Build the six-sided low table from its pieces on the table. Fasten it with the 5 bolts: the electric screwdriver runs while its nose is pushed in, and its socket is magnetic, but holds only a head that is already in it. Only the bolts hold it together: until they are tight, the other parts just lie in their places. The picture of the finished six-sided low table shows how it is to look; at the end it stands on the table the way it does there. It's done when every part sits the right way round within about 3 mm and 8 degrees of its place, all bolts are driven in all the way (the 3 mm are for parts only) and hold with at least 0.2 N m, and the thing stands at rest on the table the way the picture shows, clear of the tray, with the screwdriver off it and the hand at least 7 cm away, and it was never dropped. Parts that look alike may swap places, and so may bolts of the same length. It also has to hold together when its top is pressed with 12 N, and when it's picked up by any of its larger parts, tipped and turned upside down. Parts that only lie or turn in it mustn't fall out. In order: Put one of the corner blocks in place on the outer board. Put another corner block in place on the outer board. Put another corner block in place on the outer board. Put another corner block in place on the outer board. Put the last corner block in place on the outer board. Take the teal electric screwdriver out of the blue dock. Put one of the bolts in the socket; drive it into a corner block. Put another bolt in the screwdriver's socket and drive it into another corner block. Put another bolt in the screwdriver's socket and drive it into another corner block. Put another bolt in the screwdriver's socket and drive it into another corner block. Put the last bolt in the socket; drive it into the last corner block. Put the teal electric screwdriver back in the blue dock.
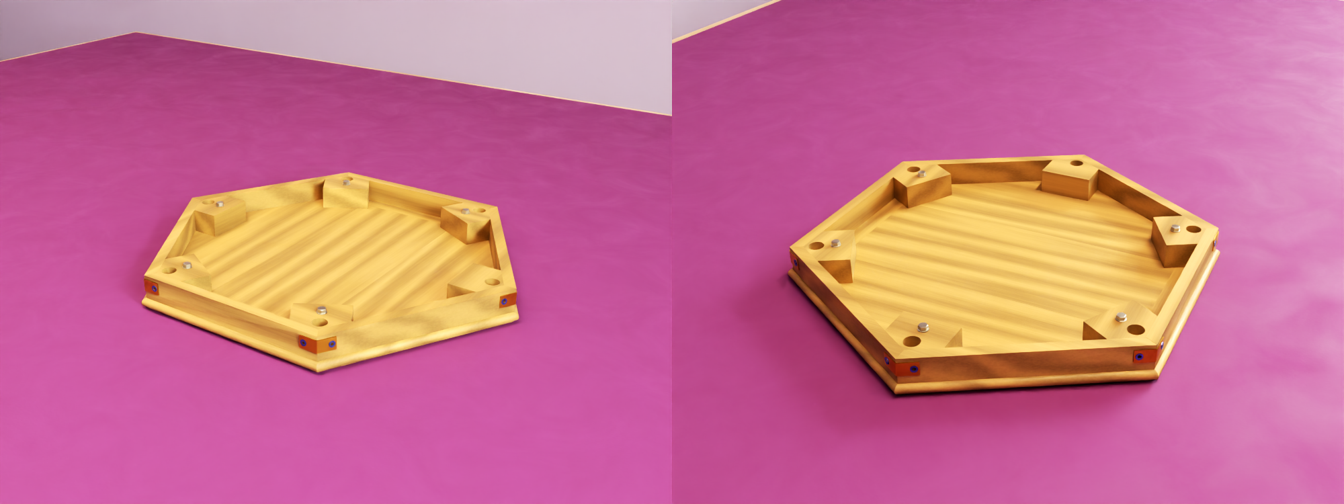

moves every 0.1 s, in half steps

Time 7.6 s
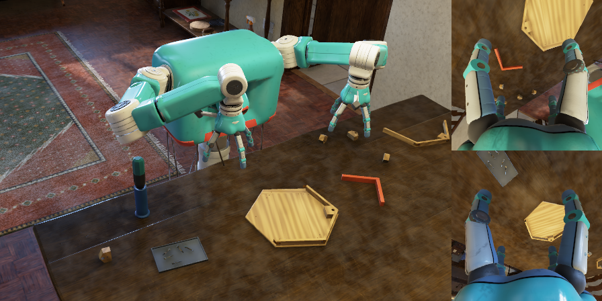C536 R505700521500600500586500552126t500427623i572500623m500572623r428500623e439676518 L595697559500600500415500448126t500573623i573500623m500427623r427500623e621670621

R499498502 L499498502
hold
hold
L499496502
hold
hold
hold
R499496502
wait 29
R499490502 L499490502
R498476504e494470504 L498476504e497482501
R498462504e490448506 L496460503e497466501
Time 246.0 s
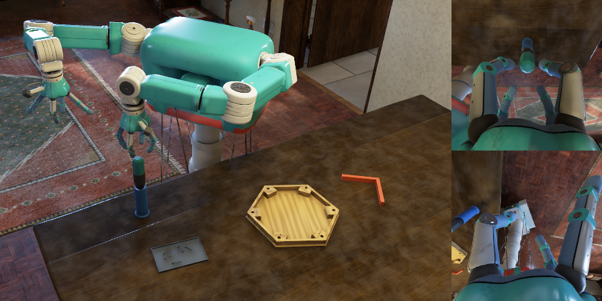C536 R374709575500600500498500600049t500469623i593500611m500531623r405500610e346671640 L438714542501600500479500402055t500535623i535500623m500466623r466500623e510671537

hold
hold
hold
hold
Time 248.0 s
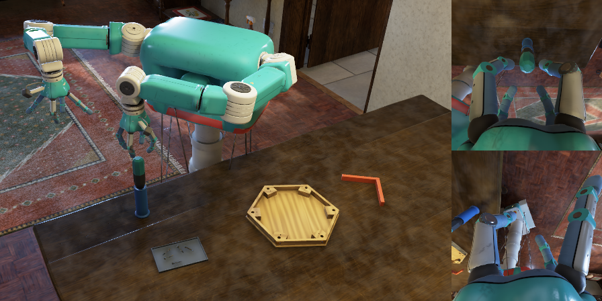C536 R374709575500600500498500600049t500469623i593500611m500531623r405500610e346671640 L438714542501600500479500402055t500535623i535500623m500466623r466500623e510671537

hold
hold
hold
hold
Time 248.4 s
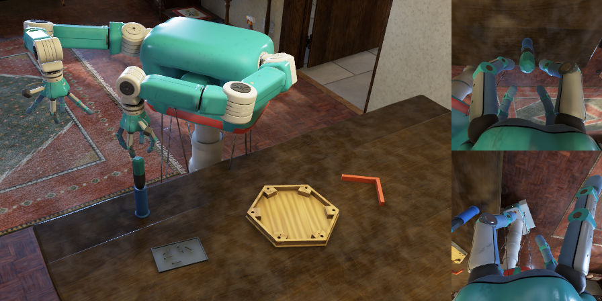C536 R374709575500600500498500600049t500469623i593500611m500531623r405500610e346671640 L438714542501600500479500402055t500535623i535500623m500466623r466500623e510671537

hold
hold
hold
hold
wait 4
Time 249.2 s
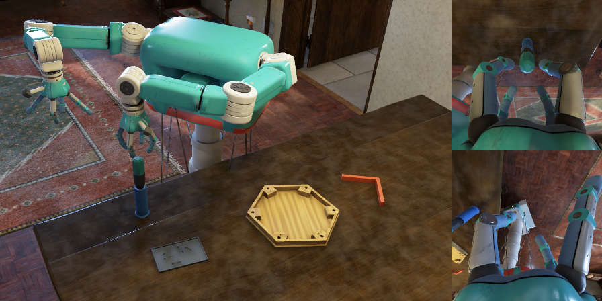C536 R374709575500600500498500600049t500469623i593500611m500531623r405500610e346671640 L438714542501600500479500402055t500535623i535500623m500466623r466500623e510671537

hold
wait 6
L501498502t500498500i498500500m500501500r501500500
L498520501498490501500t500497499i495500499m500505499r505500499
L496550500499480503500t500492498i488500497m500511497r512500497
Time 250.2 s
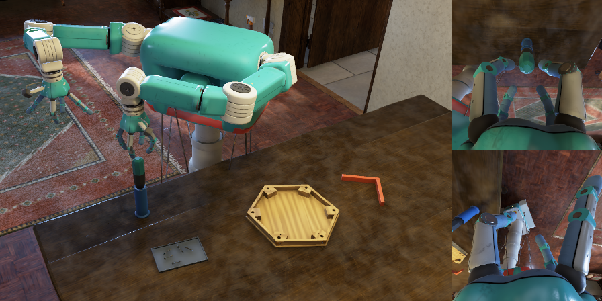C536 R374709575500600500498500600049t500469623i593500611m500531623r405500610e346671640 L438716542500600500482500402053t500533623i533500623m500467623r467500623e510672537

L496574500501482502500t500499500i499500500m500501500r501500500
L499582498
L500572500
L501556502m500497501
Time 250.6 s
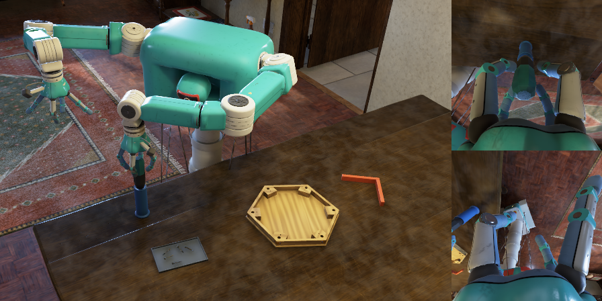C536 R374709575500600500498500600049t500469623i593500611m500531623r405500610e346671640 L438732541500600500490500401048t500531623i530500623m500469623r470500623e510681536

L503542503t500501500i502500500
L503532503i501500500r499500500
L501518502
hold
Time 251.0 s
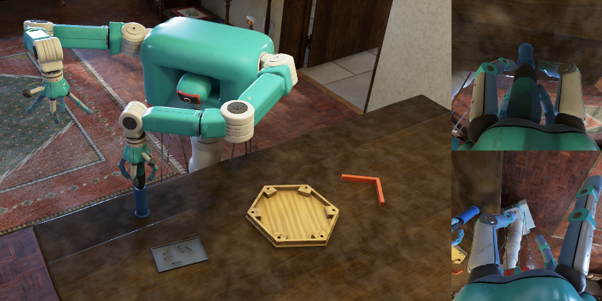C536 R374709575500600500498500600049t500469623i593500611m500531623r405500610e346671640 L438741542500600500490500401051t500533623i532500623m500468623r468500623e510685536

hold
hold
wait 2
L503498503499498498500
L505498502
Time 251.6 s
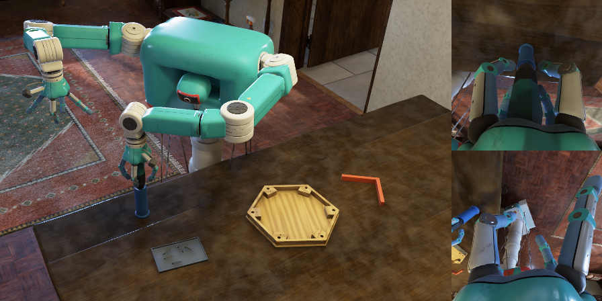C536 R374709575500600500498500600049t500469623i593500611m500531623r405500610e346671640 L438742542500600500490500400051t500533623i532500623m500468623r467500623e510685536

L503498503
L501500502
L501502502
L501502502
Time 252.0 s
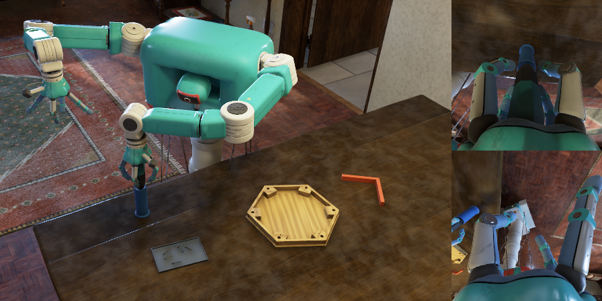C536 R374709575500600500498500600049t500469623i593500611m500531623r405500610e346671640 L438743542501600500490500400051t500533623i532500623m500468623r467500623e510686536

L501500502
L501500502
L501502502
L501496502
L501496502
hold
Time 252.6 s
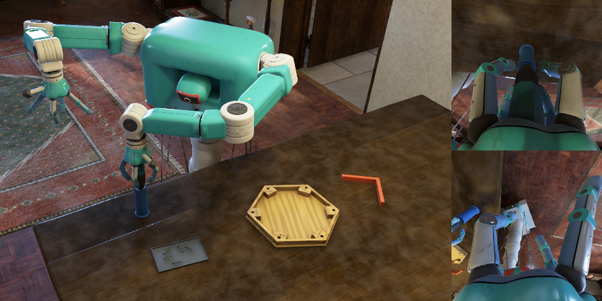C536 R374709575500600500498500600049t500469623i593500611m500531623r405500610e346671640 L438743542501600500490500400051t500533623i532500623m500468623r467500623e510686536

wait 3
Lt500497500i497500500m500503500r503500500
Lt500496500i495500500m500505500r505500500
Lt500496500m500505500
Lt500496500i495500500m500505500r505500500
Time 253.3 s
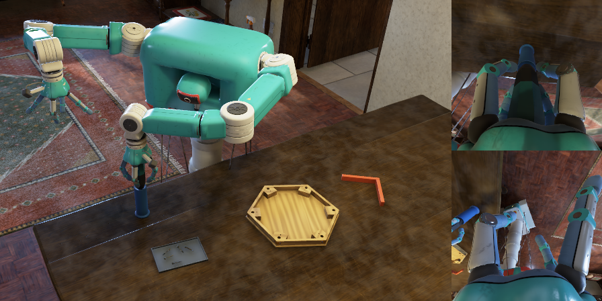C536 R374709575500600500498500600049t500469623i593500611m500531623r405500610e346671640 L438743542501600500490500400043t500529623i528500623m500472623r472500623e510686536

Lt500496500i495500500m500505500r505500500
Lt500496500i495500500m500505500r505500500
Lt500496500i495500500m500505500r505500500
Lt500496500i495500500m500505500r505500500
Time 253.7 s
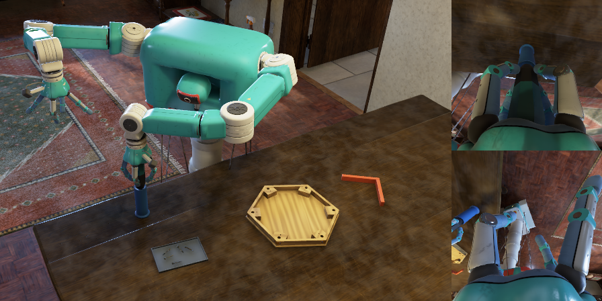C536 R374709575500600500498500600049t500469623i593500611m500531623r405500610e346671640 L438743542501600500490500400034t500524623i523500623m500477623r477500623e510686536

Lt500496500i495500500m500505500r505500500
Lt500496500i497500500m500500499r501500500
Lt500499500i498500499m500503499r502500499
Lt500489495i482500491m500519491r519500491
Lt500477486i466500477m500535477r535500477
Lt500469478i458500464m500543463r543500463
Li459500465m500542464r542500464
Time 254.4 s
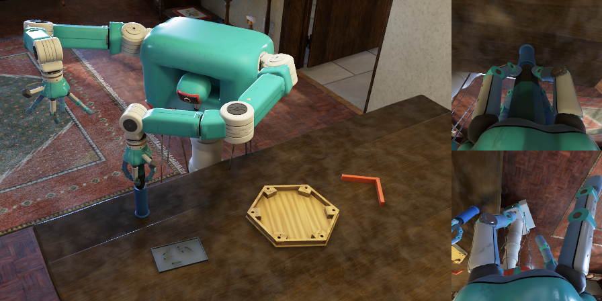C536 R374709575500600500498500600049t500469623i593500611m500531623r405500610e346671640 L438743542501600500490500400026t500519622i520500622m500479622r480500622e510686536

Lt500471480m500542465r542500465
hold
hold
hold
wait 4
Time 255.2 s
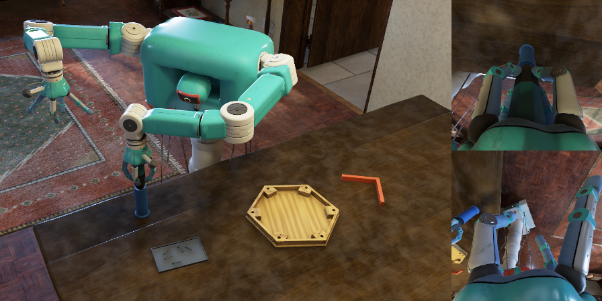C536 R374709575500600500498500600049t500469623i593500611m500531623r405500610e346671640 L438743542501600500490500400026t500519622i520500622m500479622r480500623e510686536

hold
hold
hold
hold
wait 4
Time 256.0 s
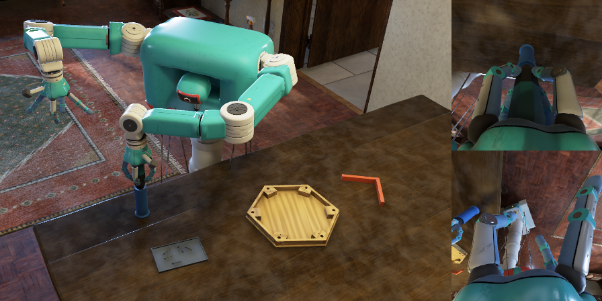C536 R374709575500600500498500600049t500469623i593500611m500531623r405500610e346671640 L438743542501600500490500400026t500519622i520500622m500479622r480500623e510686536

hold
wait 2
Lr541499465
L503478501i459499466r541499465
L503450501i459499466r541499465
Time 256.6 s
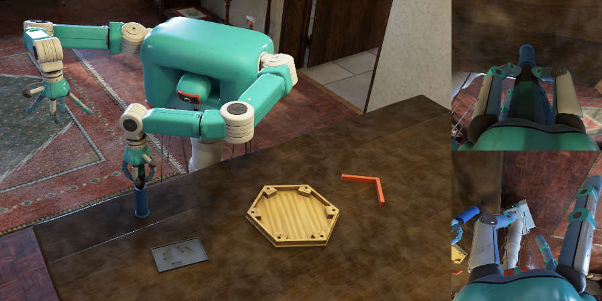C536 R374709575500600500498500600049t500469623i593500611m500531623r405500610e346671640 L439742542501600500490500400026t500520622i520500622m500479622r480500623e510685536

L503422501i459499466r541499465
L501404502i459499466r541499465
L501396502i459499466r541499465
R501498502 L503398503500498500500i459499466r541499465
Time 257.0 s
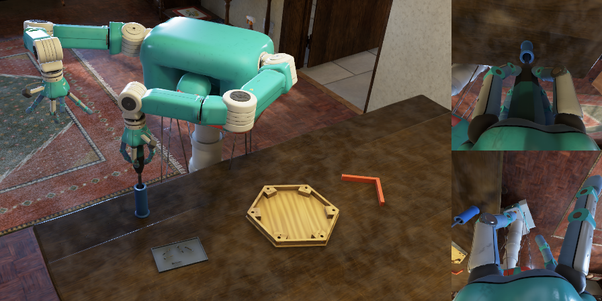C536 R374709575500600500498500600049t500469623i593500611m500531623r405500610e346671640 L439723542500600500490500400026t500520622i520500622m500480622r480500622e511675536

L520408496500484500500i459499466r541499465
L543422483500464500500i459499466m500541466r541499465
L566446475500444500500i459499466r541499465
L581470471500432500500i459499466r541499465
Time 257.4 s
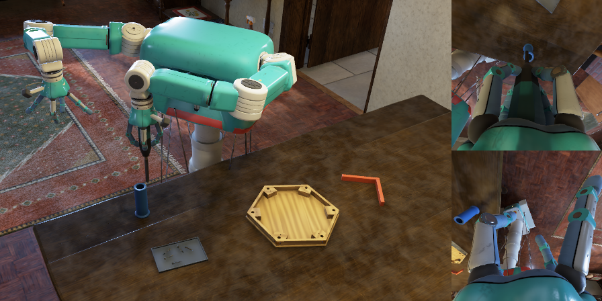C536 R374709575500600500498500600049t500469623i593500611m500531623r405500610e346671640 L445708539500600500510500400026t500520622i520500622m500479622r480500622e518666534

L583486470500430500500i460499466r541499465
L575488471500434500500i460499466r541499465
L562490477500446500500i460499466r541499465
L551488482500458500500i460499466r541499465
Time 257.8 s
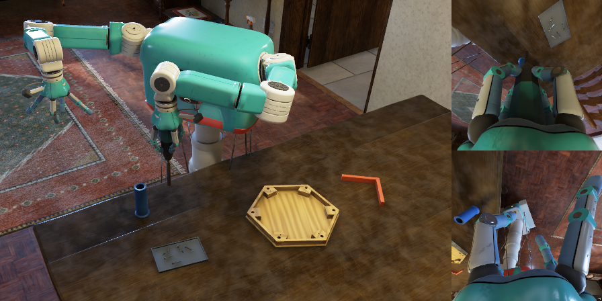C536 R374709575500600500498500600049t500469623i593500611m500531623r405500610e346671640 L464705532500600500560500420026t500520622i520500622m500480622r480500622e535665530

L533490490500472500500i460499466r541499465
L514494498i460499466r541499465
Li460499466r541499465
Li460499466r541499465
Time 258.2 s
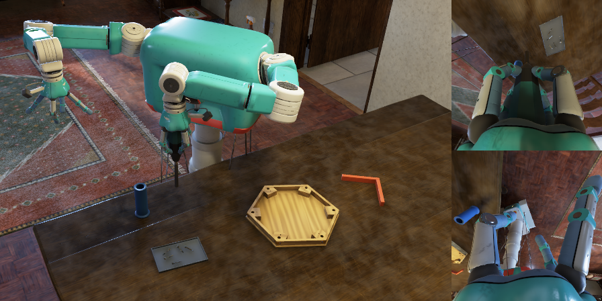C536 R374709575500600500498500600049t500469623i593500611m500531623r405500610e346671640 L468705530500600500570500429026t500520622i520500622m500480622r480500622e539664529

Li460499466r541499465
Li460499466r541499465
Li460499466r541499465
Li460499466r541499465
Li460499466r541499465
Li460499466r541499465
Li460499466r541499465
Li460499466r541499465
Li460499466r541499465
Li460499466r541499465
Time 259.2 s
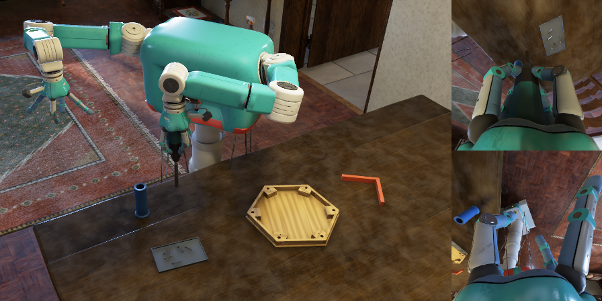C536 R374709575500600500498500600049t500469623i593500611m500531623r405500610e346671640 L468705530500600500570500428026t500520622i520500622m500480622r480500622e539664529

Li460499466r541499465
Li460499466r541499465
Li460499466r541499465
Li460499466r541499465
Li460499466r541499465
Li460499466r541499465
Lt500471479i460499466r541499465
Li460499466r541499465
Li460499466r541499465
Li460498466r541498465
Li459498466r541498465
Li459498466r541498465
Li460498466r541498465
Li460498466r541498465
Li460498466r541498465
Li460498466r541498465
Li460498466r541498465
Li459498466r541498465
Li459498466r541498465
Li460498466r541498465
Li460498466r541498465
Li460498466r541498465
Li459498466r541498465
Li459498466r541498465
Li460498466r541498465
Li460498466r541498465
Li460498466r541498465
